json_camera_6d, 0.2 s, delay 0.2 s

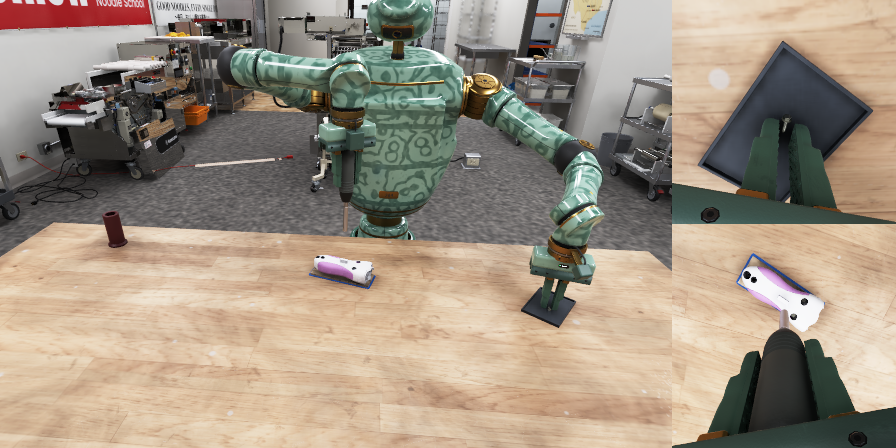R 22 -97 887, -1 89 46, 90 -19 39, 32. L 464 170 888, -1 89 45, -94 -16 31, 10. Base. Camera 1326, 1 -89 -45
{"right": {"position": [0.022, -0.097, 0.887], "rotation": [-0.432, -0.417, 0.800, 0.902, -0.187, 0.390], "gripper": 0.032}, "left": {"position": [0.464, 0.170, 0.888], "rotation": [-0.350, 0.416, -0.839, -0.937, -0.165, 0.309], "gripper": 0.010}, "base": [0.000, 0.000, 0.000]}

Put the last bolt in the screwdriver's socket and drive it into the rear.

{"right": {"position": [0.022, -0.098, 0.887], "rotation": [-0.432, -0.417, 0.800, 0.902, -0.189, 0.389], "gripper": 0.022}, "left": {"position": [0.464, 0.169, 0.888], "rotation": [-0.349, 0.416, -0.840, -0.937, -0.164, 0.308], "gripper": 0.007}, "base": [0.000, 0.000, 0.000]}
